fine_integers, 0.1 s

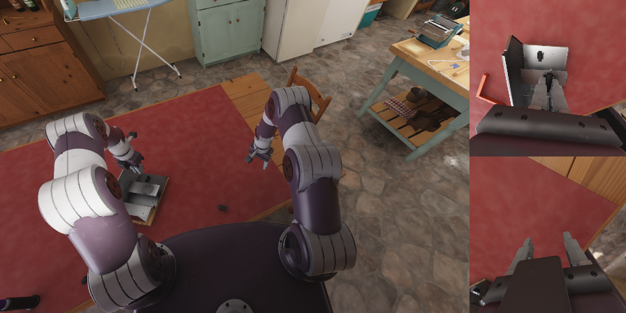R 481 -183 895, 0 1 -100, -62 -78 -1, 62. L 488 352 939, -1 0 -100, -41 -91 0, 12. Base. Camera 13 -8 1711, 53 -7 -84, -13 -99 0
48102,-18324,89461,-29595,10329,16,6247,48812,35202,93899,30710,-6503,-138,1157,0,0,0

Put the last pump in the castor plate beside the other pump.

48097,-18320,89468,-29604,10333,11,6246,49943,33795,93790,31026,-4751,-15,6,0,-1,-3
